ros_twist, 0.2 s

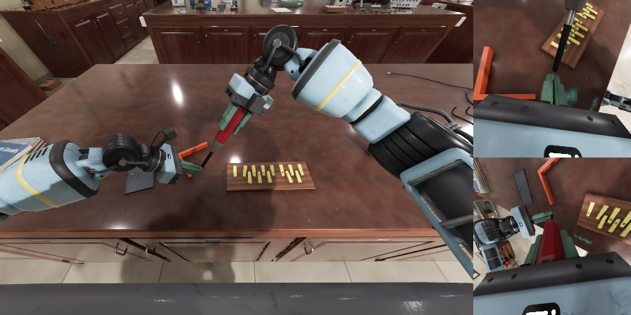R 552 19 221, -22 55 -81, 30 -75 -59, 33. L 509 128 81, 26 -65 -71, -93 -38 0, 2. Base. Head 0 50. Camera 205 0 505, 64 0 -77, 0 -100 0

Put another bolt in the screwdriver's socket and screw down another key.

right_twist: {linear: {x: 0.000, y: 0.000, z: 0.000}, angular: {x: 0.00, y: 0.00, z: 0.00}}
right_gripper: {position: 0.000}
left_twist: {linear: {x: 0.001, y: 0.000, z: 0.005}, angular: {x: 0.00, y: 0.00, z: 0.00}}
left_gripper: {position: 0.000}
cmd_vel: {linear: {x: 0.000, y: 0.000}, angular: {z: 0.00}}
head: {pan: 0.00, tilt: 0.00}
